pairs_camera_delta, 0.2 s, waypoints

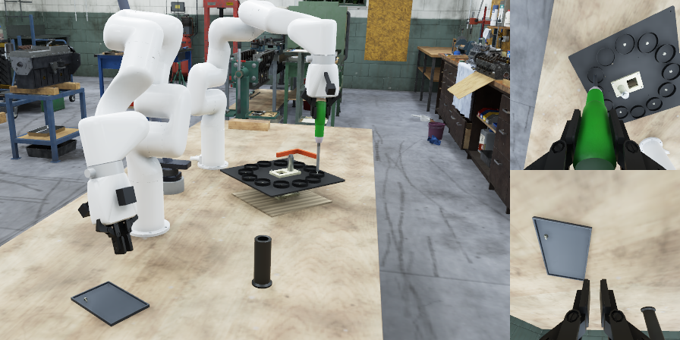R -296 160 1121, 20 98 6, 51 -16 84, 12. L 211 -191 1623, -1 96 30, -99 4 -16, 34. Camera 596, 2 -96 -29

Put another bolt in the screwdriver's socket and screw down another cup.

R: position x=-28 y=+30 z=-27 rotation rx=-1.3 ry=+17.2 rz=+0.1 | L: position x=+0 y=-1 z=+0 rotation rx=+0.0 ry=+0.0 rz=+0.1 grip=-34
